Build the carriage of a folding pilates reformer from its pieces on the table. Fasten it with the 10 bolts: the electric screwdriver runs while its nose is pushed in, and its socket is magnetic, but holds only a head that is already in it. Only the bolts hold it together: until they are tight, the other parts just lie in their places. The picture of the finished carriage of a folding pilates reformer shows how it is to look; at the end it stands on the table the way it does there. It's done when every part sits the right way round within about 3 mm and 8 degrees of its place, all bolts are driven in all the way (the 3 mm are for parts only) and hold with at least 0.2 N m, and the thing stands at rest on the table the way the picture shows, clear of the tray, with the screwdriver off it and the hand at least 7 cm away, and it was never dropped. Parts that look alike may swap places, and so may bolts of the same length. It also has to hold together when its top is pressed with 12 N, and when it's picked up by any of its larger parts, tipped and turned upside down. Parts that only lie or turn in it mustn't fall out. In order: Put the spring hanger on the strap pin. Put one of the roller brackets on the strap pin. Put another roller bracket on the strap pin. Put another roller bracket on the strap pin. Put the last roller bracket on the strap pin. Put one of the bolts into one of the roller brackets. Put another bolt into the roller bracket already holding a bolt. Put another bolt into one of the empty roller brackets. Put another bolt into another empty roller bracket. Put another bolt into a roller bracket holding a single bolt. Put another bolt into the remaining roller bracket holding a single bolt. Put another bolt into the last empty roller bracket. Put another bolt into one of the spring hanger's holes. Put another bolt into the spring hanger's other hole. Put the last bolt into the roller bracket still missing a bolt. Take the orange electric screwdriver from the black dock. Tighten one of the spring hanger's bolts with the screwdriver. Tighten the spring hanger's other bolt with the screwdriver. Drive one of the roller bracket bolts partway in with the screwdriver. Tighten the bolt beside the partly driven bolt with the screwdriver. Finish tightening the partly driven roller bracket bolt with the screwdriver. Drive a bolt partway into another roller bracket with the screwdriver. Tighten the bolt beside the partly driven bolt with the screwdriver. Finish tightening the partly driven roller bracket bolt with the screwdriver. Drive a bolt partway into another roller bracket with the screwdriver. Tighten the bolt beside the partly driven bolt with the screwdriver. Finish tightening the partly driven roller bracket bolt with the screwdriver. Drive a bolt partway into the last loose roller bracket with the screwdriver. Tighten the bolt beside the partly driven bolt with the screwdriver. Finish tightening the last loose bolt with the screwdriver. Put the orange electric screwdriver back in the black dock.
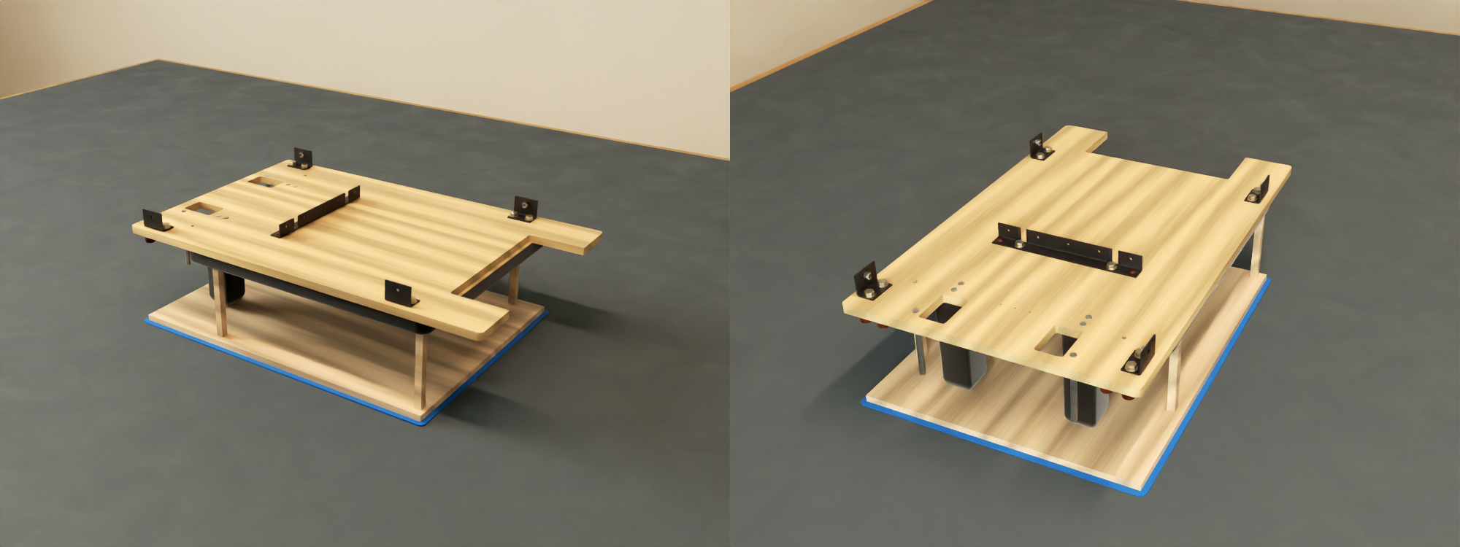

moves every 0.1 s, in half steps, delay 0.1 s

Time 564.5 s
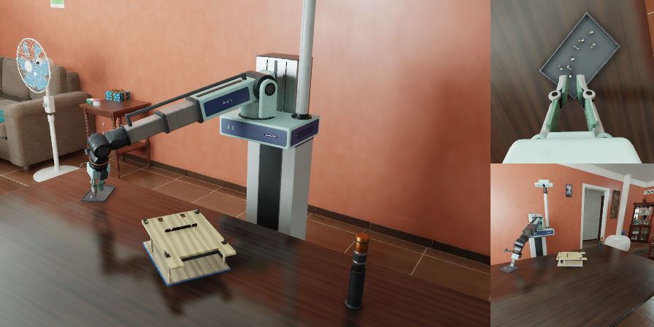C520 R356685677475586543577491563015e391630665

R501506496551512540500
R501510496551512542500
R501510496551512542500
R501512496551510542500
R499512496547508540500
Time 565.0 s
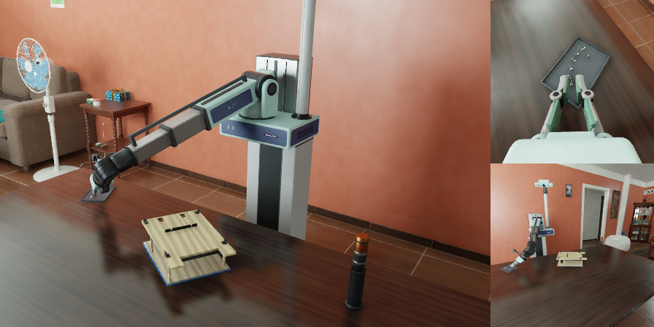C520 R356686676459556572585494553012e397647650

R501510496540506536500
R500508498530504526500
R500506498519502518500
R500502500510502510500
hold
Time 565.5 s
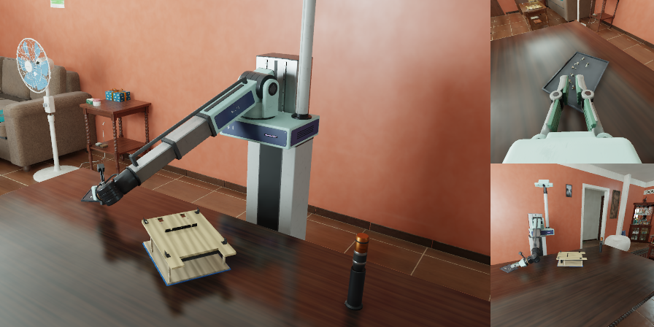C520 R356688676453534582587500550012e400659644

hold
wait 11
R500502500
R500506502
R497508504
R497512506
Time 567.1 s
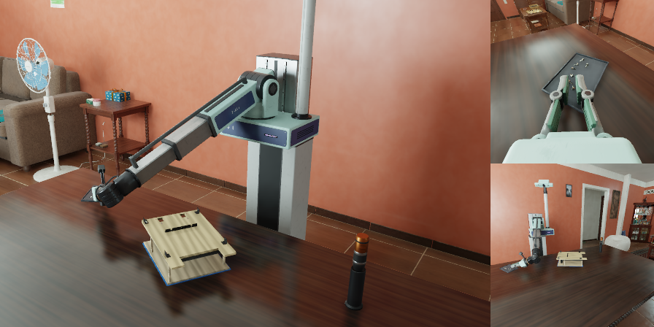C520 R356688676453532582587500550012e400661644

R497512506
R497512506
R497512506
R499512506
R499512506
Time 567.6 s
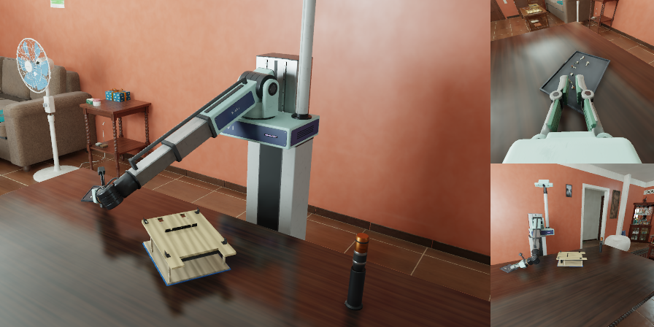C520 R356691677453532582587500550012e399663645

R499510504
R500508502
R500508500
R500508500
hold
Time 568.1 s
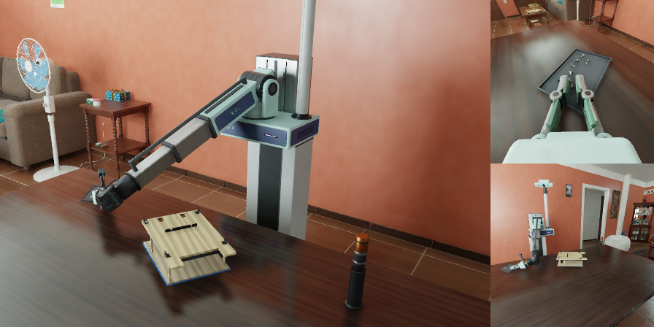C520 R355692678453532582587500550012e399665645

R500506500
R500508500
R500500500
hold
hold
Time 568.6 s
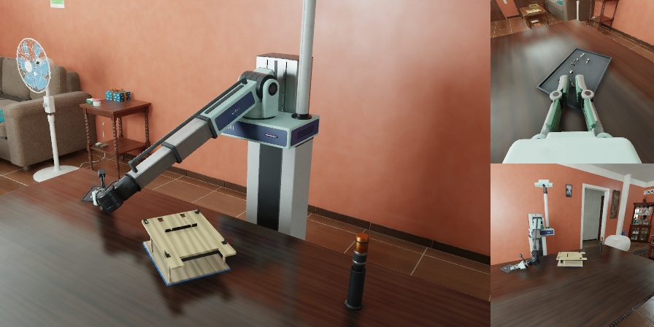C520 R355693678453532582587500550012e399665645

hold
hold
hold
R500500500500500500488
hold
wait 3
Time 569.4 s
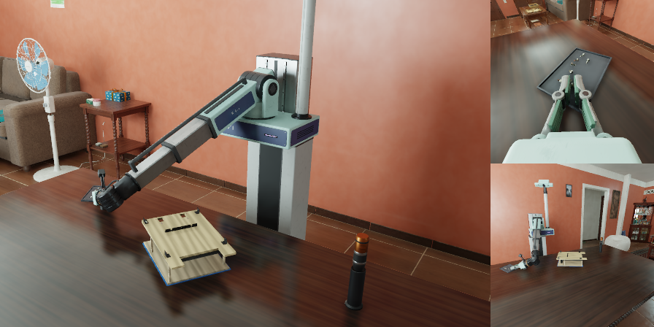C520 R355693678453532582587500550006e399665645

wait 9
R500498500
R500492498
R507482493499500496500
R515470487498498491500
R528460473495496485500
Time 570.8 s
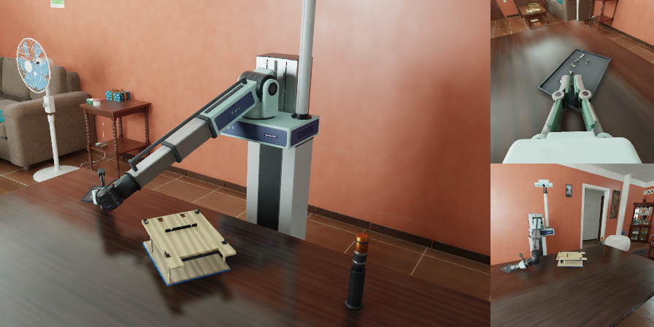C520 R356691677453532582587499550006e399664645

R542454459492494478500
R560454442491492472500
R575456429490492468500
R587458419488490467500
R592462412486490465500
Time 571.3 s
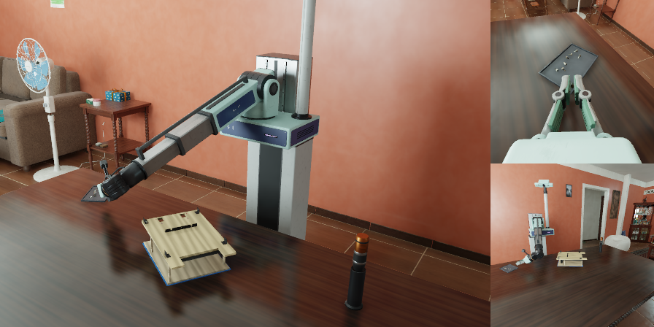C520 R368682665457546577583486555006e409648638

R596466410486488465500
R597470408486488467500
R599474409486488467500
R599474409486486469500
R596476410488486469500
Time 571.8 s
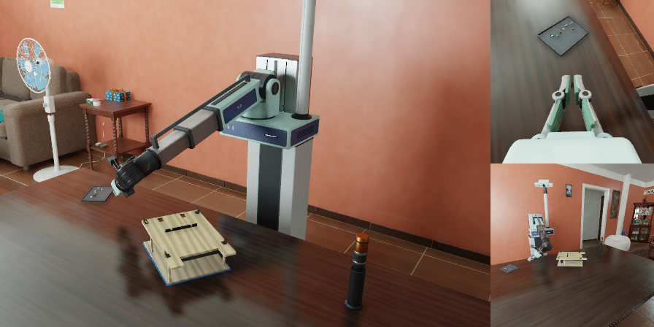C520 R388676648463562569573474563006e424634627

R592478414487486471500
R592478412487486471500
R595478408485484471500
R599478405483482470500
R604478404483480470500
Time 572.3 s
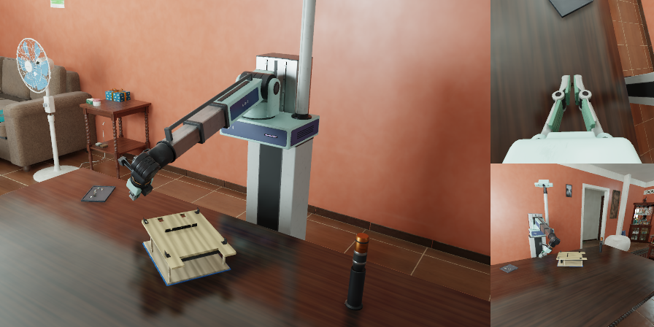C520 R407671630470575559559466573006e437624617

R605480400481480470500
R605482400481480470500
R600484403483480472500
R597484408483480472500
R596486410482480474500
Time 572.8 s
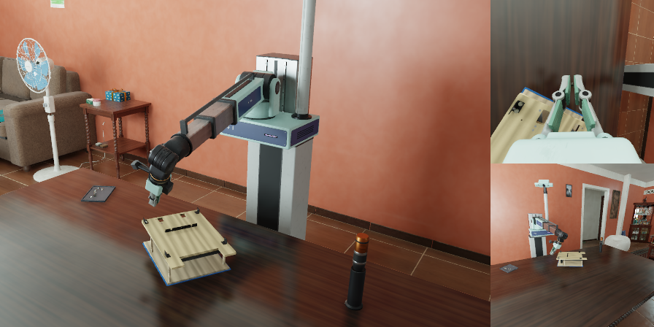C520 R428667611478586546541466585006e451615606

R599484409481480474500
R601484405480478476500
R602484403478476476500
R602486401478476476500
R602486401478476476500
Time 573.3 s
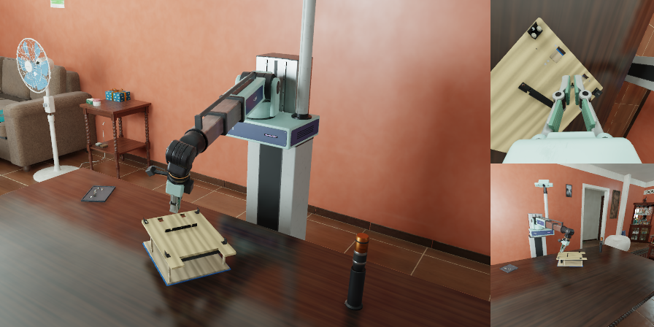C520 R448664592488594531521472594006e464608597

R604488402478474477500
R604488402475474479500
R599492407475474479500
R592496412475476481500
R585502418475476481500
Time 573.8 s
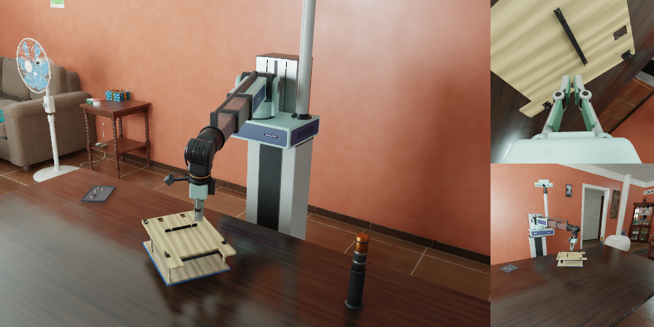C520 R469663573498599515501485599006e477604588

R579508425475476483500
R564510441478478486500
R545510458483484491500
R525508474489490494500
hold
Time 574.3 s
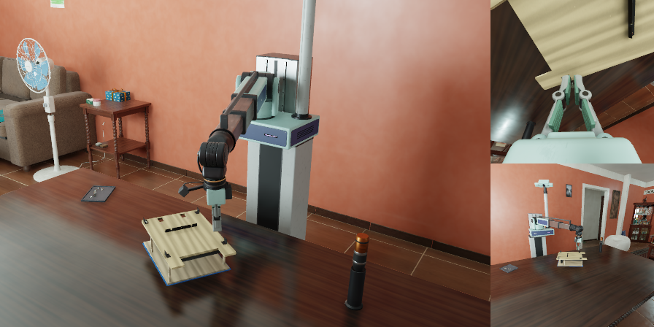C520 R481664562506600502487498599006e483605585

R505502495
hold
hold
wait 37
R500510500
R500524500500498502500
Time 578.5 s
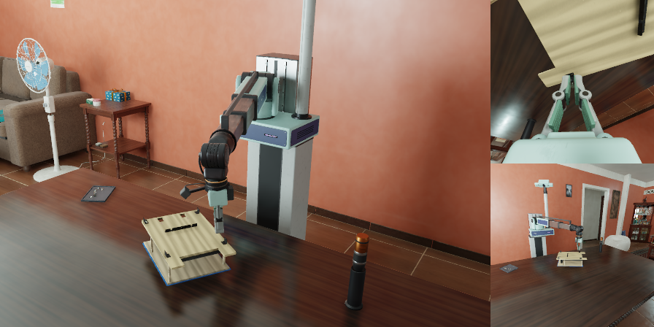C520 R482664561507600501486500599006e484606585

R500534500
R502536500
R502530500
R502522500
hold
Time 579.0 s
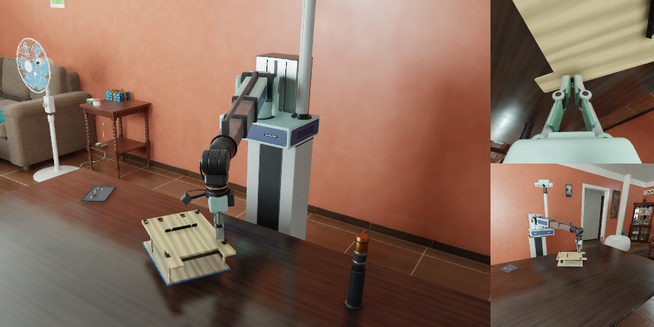C520 R482670561506600501485500599006e484611585

hold
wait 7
R500502500
R500502500502500498500
R500504500
R500504500
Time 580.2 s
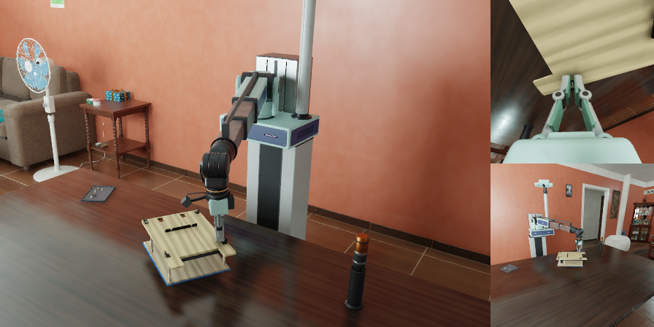C520 R482672561506600501485500599006e484612585

R500504500
R500504500
R500504500
R500504500
R500504500
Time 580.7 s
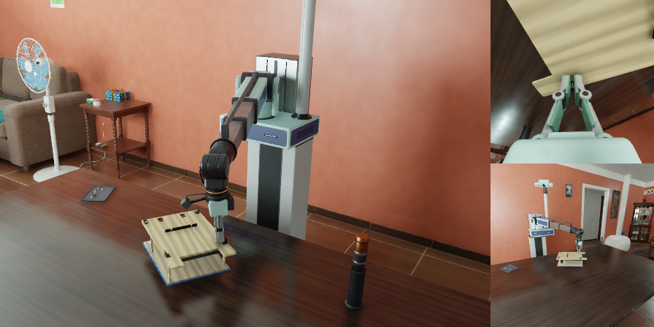C520 R482673561506600502485499599006e484613584

R500504500
R502504500498500502500
R502504502495500503500
R502504502
hold
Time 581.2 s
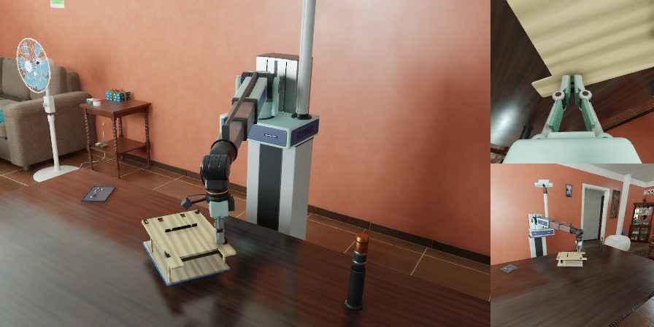C520 R482673561505600500485501599006e485613585

R500504500
R500504500
hold
hold
hold
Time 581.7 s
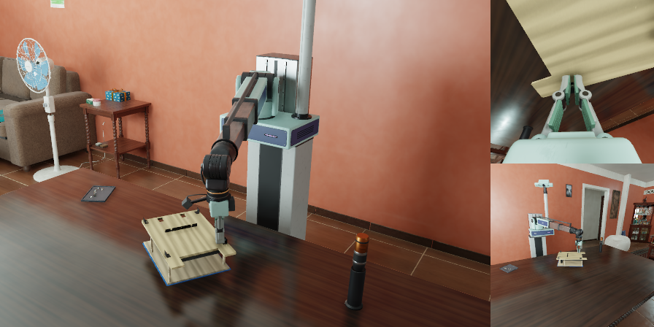C520 R482673561505600499485501599006e485613586

hold
hold
hold
hold
hold
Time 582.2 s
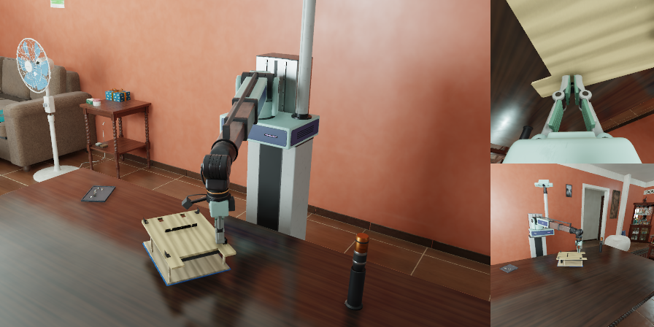C520 R482673561505600499485501599006e485613586

hold
R500504500500500500514
R500504500500500500505
hold
hold
hold
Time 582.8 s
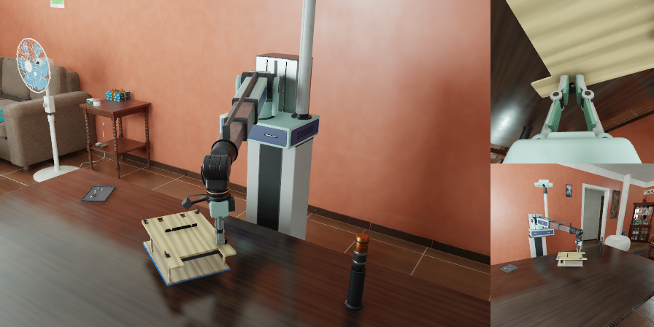C520 R482674561505600499485501599011e485613586

R500500500
R500494500
R500478500
R500462500
R500454500
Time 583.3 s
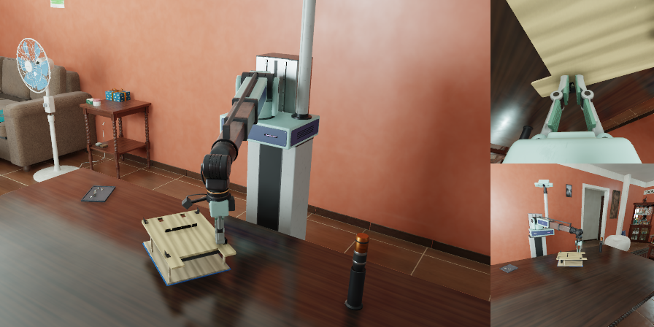C520 R482672561505600499485501599011e485611586

R500458500
R500472500
hold
hold
hold
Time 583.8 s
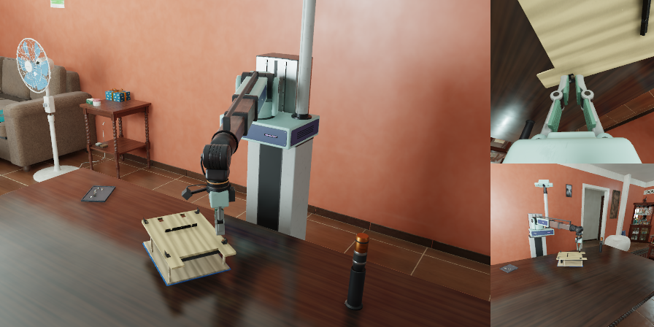C520 R482666561505600499485501599011e485606586

hold
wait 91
R497498504500506502500
R495496507498514502500
R484494519495530503500
R474492532493548505500
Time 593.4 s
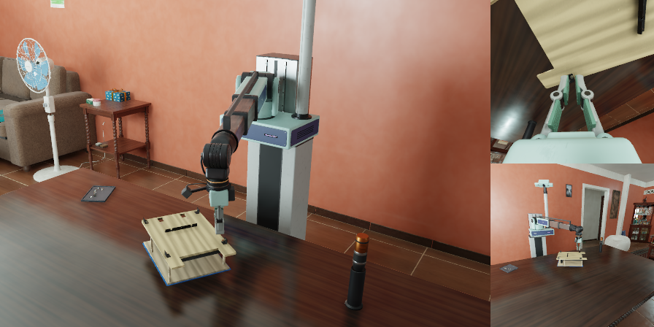C520 R481665563504600498492502600011e484606588

R461492545489566506500
R450494558484578507500
R440496568483586505500
R432498577481590505503
R427500582479592502503
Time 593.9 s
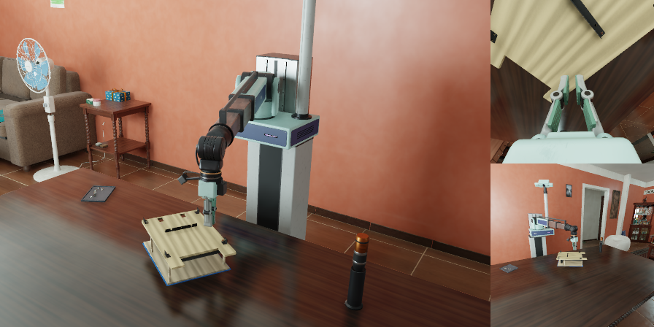C520 R473664572498599489536511592011e481605600

R427504584478592500503
R424506587476592497496
R424506589472592495500
R421506593471592494500
R419508597469592492500
